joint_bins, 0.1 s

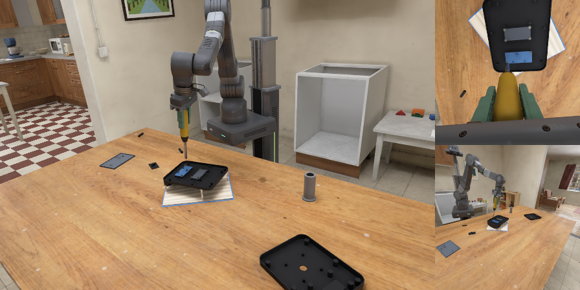R joints -47 39 69 -9 81 -74, 496 320 265, 0 -20 -98, 84 53 -11, 34. Torso joints 449. Base. Camera 930 1305 630, -46 -79 -40, -85 53 -8

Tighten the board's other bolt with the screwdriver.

128 128 128 128 128 128 0 128 128 128 128
